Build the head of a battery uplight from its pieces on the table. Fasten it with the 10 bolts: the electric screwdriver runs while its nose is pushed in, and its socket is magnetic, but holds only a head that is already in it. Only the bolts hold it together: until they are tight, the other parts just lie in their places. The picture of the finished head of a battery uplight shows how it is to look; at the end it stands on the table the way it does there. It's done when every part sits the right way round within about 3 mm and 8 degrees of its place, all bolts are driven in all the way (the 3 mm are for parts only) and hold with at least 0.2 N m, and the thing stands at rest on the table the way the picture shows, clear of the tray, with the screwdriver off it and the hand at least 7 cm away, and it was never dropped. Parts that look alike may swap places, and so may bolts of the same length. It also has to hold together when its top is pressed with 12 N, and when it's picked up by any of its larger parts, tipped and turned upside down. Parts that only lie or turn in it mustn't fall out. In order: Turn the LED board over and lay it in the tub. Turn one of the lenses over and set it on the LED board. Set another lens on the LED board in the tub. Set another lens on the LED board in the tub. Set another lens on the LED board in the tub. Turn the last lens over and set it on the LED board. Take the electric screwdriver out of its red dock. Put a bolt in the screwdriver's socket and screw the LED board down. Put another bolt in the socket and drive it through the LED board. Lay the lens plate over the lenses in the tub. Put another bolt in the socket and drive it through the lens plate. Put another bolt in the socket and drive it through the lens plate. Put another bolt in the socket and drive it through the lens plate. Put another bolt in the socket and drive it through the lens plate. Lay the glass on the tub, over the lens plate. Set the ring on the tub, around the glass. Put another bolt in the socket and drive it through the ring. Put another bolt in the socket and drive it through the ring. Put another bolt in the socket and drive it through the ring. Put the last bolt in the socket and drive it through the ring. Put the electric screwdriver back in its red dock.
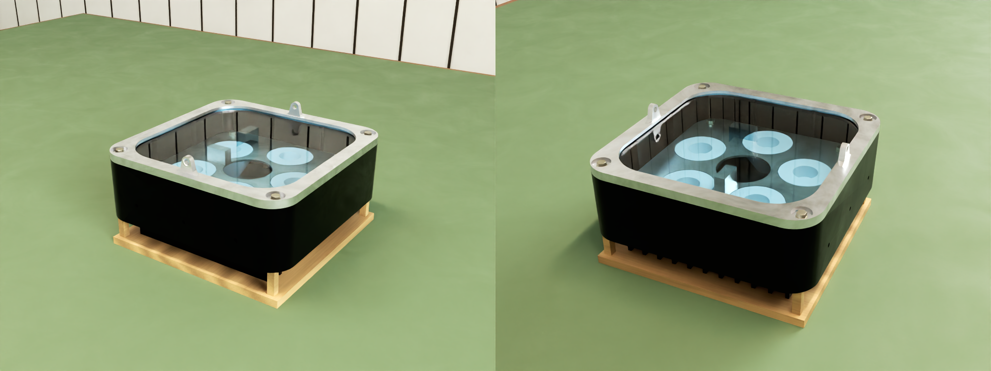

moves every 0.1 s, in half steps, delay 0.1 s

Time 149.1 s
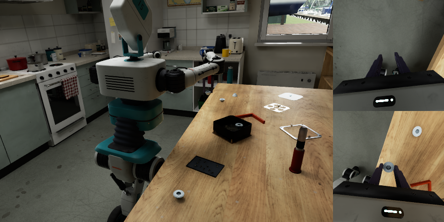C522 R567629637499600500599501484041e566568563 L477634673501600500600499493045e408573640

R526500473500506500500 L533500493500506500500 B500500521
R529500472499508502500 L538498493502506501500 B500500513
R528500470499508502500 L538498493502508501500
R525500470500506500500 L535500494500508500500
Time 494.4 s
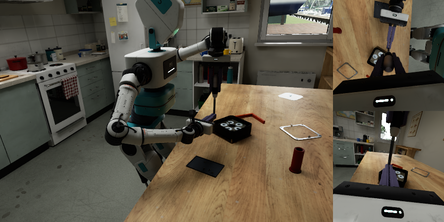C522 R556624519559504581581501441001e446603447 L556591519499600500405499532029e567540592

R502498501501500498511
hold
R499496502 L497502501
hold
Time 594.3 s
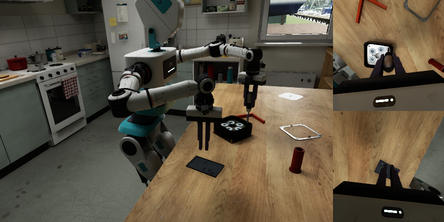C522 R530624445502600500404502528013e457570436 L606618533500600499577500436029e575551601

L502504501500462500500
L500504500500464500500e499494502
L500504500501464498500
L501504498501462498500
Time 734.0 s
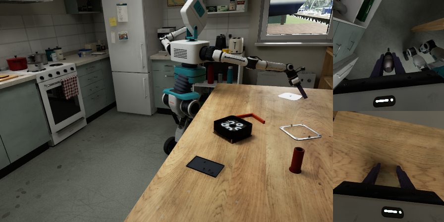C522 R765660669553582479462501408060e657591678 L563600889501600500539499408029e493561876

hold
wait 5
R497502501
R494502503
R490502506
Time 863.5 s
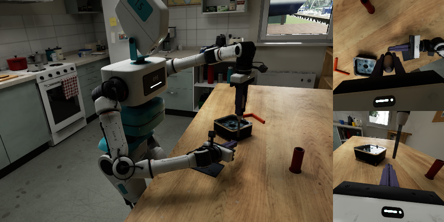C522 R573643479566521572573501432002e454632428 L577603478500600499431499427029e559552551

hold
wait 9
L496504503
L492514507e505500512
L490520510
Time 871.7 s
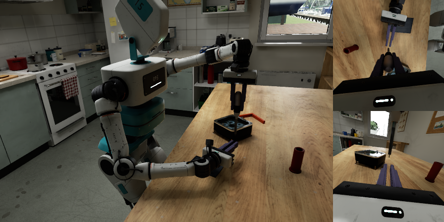C522 R573643479567510573574501432012e452636433 L573601484500600500407500536029e562552557

R469512481477500526497 L490500574501458503500
R463514476469500533500 L486502590502448501500
R459516471465502540493 L484504598502442501500
R454516466464502542500e507434440 L482504606501438503500
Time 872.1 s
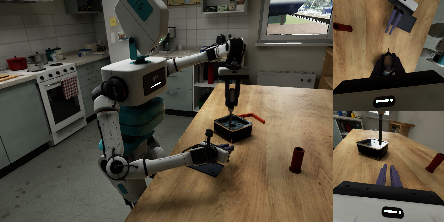C522 R565646474562541567572503431005e450623417 L571602502500600499400500499029e566553576

R453518465464502542500 L481504610501438503500e497502607
R453518465462504541500 L481502608502440501500
R451516464462504541494 L481502603502440501500
R451514464462504541500 L483506595504442502500
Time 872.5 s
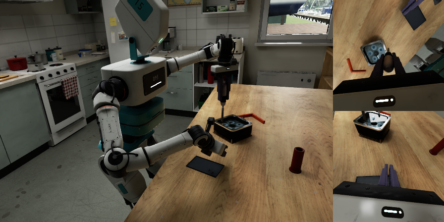C522 R555649466545575549569505428000e454611410 L567603526500600499411500454029e564554600

R452510463462504541500 L487510584504448502500
R449510464462504541500 L490514565502460501500
R449510464462504541500 L493514546501474503500
R452510467464504537500 L497512526501486503500
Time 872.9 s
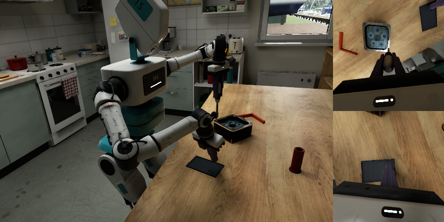C522 R544651458521595522565504424000e465603410 L565606541499600500429499429029e559557614

R459510471467504532500 L501510512500494500500
R467512478474504527500
R476512485482502520500
R487512491490500510500
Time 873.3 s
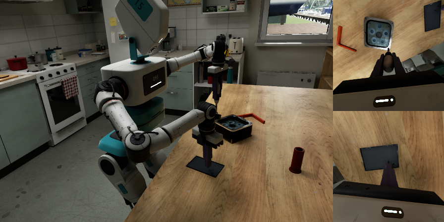C522 R537653453502600502562501422000e473599412 L565608542499600500431499428029e558558615

R495508497
R497504501499500502500
hold
hold
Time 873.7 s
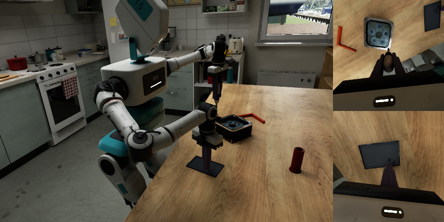C522 R536654453500600500562500422000e473599413 L565608542499600500431499428029e558558615

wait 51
R502502501 L499502502
R506504501500498500500 L495508504
R512508504 L493512508
R517510507500496500500 L497510505
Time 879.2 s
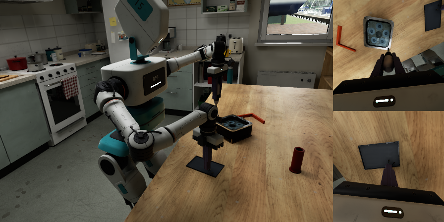C522 R538655453499600500563501422000e474599414 L564609543499600500431499428029e558559617

R519512508500494500500 L499510502
R516514504 L500510500
R512514504501498498500 L500508500
R504510505 L500506500
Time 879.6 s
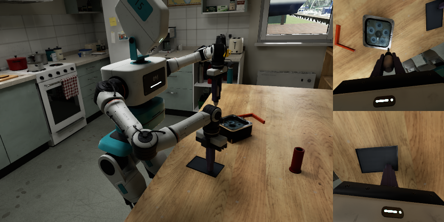C522 R541658454500600501565501424000e477600416 L564612543499600500431499428029e558560617

R500506504 L500506500
R500504509 L500506500
R500504513 L500508500
R501504514 L500508500
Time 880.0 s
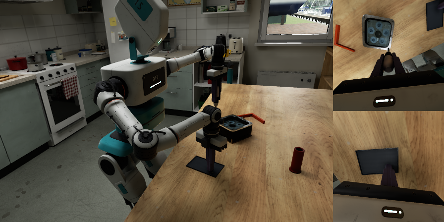C522 R541659456500600501565500424000e477601417 L564613543499600500431499428029e558561617

R501502512
R500500509
R497496505499500502514
R492490498500500500508
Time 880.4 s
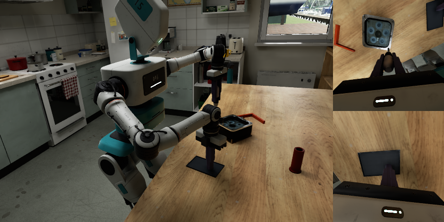C522 R541658458500600500565501424000e478601417 L564613543499600500431499428029e558561617

R489486492
R484484487500500500500
R483486486 L499506502
R486490488
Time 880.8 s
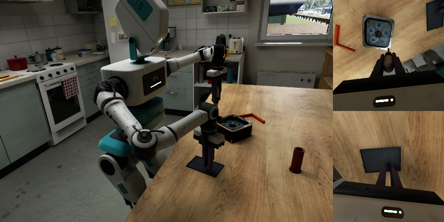C522 R538655456500600501565500424014e475600415 L564613543500600499431499428029e558561617

R492494493
R497496496 L500506500
hold
hold
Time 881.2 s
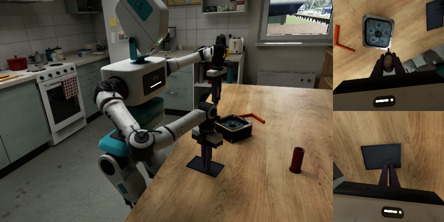C522 R536654455500600501565500424006e474599414 L564613543499600499431499428029e558561617

hold
hold
hold
hold
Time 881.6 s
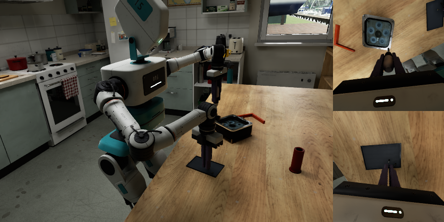C522 R537654455500600501565500424006e474599414 L564613543500600499431499428029e558561617

hold
hold
hold
hold
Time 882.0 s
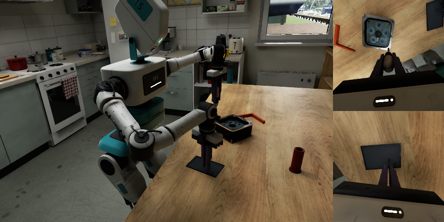C522 R537654455500600501565500424006e474599414 L564613543500600499431499428029e558561617

hold
hold
hold
hold
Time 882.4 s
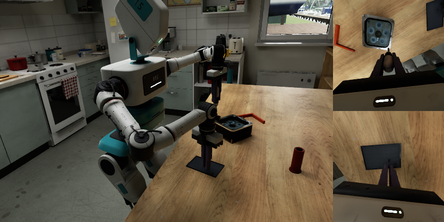C522 R537654455500600501565500424006e474599414 L564613543500600499431499428029e558561617

hold
hold
hold
hold
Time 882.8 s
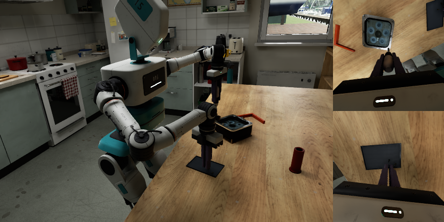C522 R537654455500600501565500424006e474599414 L564613543500600499431499428029e558561617

hold
hold
hold
hold
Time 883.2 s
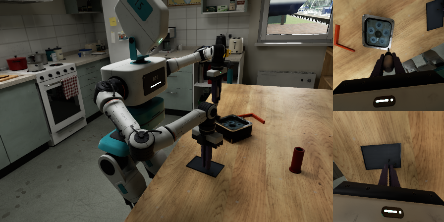C522 R537654455500600501565500424006e474599414 L564613543500600499431499428029e558561617

hold
hold
hold
hold
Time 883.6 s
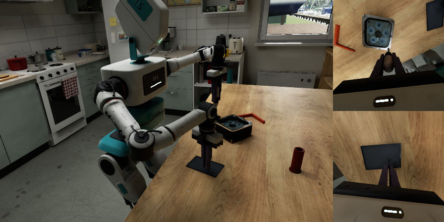C522 R537654455500600501565500424006e474599414 L564613543500600499431499428029e558561617

hold
hold
hold
hold
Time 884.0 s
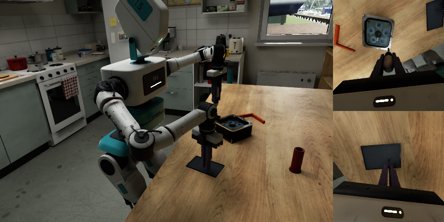C522 R537654455500600501565500424006e474599414 L564613543500600499431499428029e558561617

hold
hold
hold
hold
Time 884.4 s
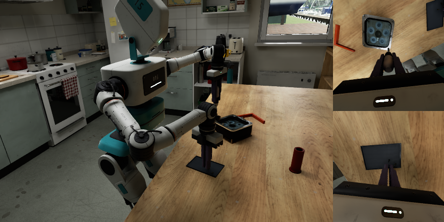C522 R537654455500600501565500424006e474599414 L564613543500600499431499428029e558561617

hold
hold
hold
hold
